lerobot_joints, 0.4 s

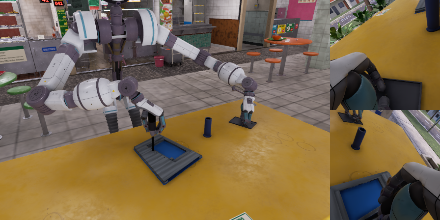R joints 61 37 -59 113 51 -70 8, 606 -8 902, -1 -6 -100, 57 82 -6, 23, tips 20 31 152, 33 72 153, 9 77 154. L joints 16 61 -6 77 97 -53 -49, 572 626 766, -5 -11 -99, -88 47 -1, 4, tips 24 -41 133, 27 -76 136, 9 -54 93. Torso joints 519. Base. Camera 1529 -368 1458, -83 38 -42, 43 90 -3
{"right_j1.pos": 61.2, "right_j2.pos": 36.8, "right_j3.pos": -58.9, "right_j4.pos": 113.3, "right_j5.pos": 50.9, "right_j6.pos": -69.5, "right_j7.pos": 7.6, "right_grip.pos": 19, "right_thumb_x.pos": 19.9, "right_thumb_y.pos": 30.6, "right_thumb_z.pos": 152.2, "right_index_x.pos": 33.2, "right_index_y.pos": 71.5, "right_index_z.pos": 153.2, "right_middle_x.pos": 8.6, "right_middle_y.pos": 76.8, "right_middle_z.pos": 153.7, "left_j1.pos": 16.3, "left_j2.pos": 61.2, "left_j3.pos": -6.4, "left_j4.pos": 76.9, "left_j5.pos": 96.8, "left_j6.pos": -53.3, "left_j7.pos": -49.1, "left_grip.pos": 3, "left_thumb_x.pos": 23.9, "left_thumb_y.pos": -40.9, "left_thumb_z.pos": 133.2, "left_index_x.pos": 26.6, "left_index_y.pos": -75.6, "left_index_z.pos": 135.5, "left_middle_x.pos": 8.6, "left_middle_y.pos": -54.0, "left_middle_z.pos": 92.6, "t1.pos": 518.8, "forward.pos": 0.0, "left.pos": 0.0, "turn_left.pos": 0.0}

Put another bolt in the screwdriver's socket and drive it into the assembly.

{"right_j1.pos": 60.6, "right_j2.pos": 36.9, "right_j3.pos": -59.0, "right_j4.pos": 112.8, "right_j5.pos": 50.7, "right_j6.pos": -68.7, "right_j7.pos": 7.2, "right_grip.pos": 7, "right_thumb_x.pos": 24.3, "right_thumb_y.pos": 61.5, "right_thumb_z.pos": 142.4, "right_index_x.pos": 31.0, "right_index_y.pos": 59.3, "right_index_z.pos": 148.2, "right_middle_x.pos": 7.9, "right_middle_y.pos": 60.9, "right_middle_z.pos": 146.7, "left_j1.pos": 20.0, "left_j2.pos": 60.3, "left_j3.pos": -7.4, "left_j4.pos": 72.8, "left_j5.pos": 99.4, "left_j6.pos": -60.7, "left_j7.pos": -59.7, "left_grip.pos": 3, "left_thumb_x.pos": 24.0, "left_thumb_y.pos": -41.4, "left_thumb_z.pos": 133.3, "left_index_x.pos": 26.0, "left_index_y.pos": -75.5, "left_index_z.pos": 135.4, "left_middle_x.pos": 8.6, "left_middle_y.pos": -54.0, "left_middle_z.pos": 92.7, "t1.pos": 518.3, "forward.pos": 0.1, "left.pos": 0.0, "turn_left.pos": 0.0}
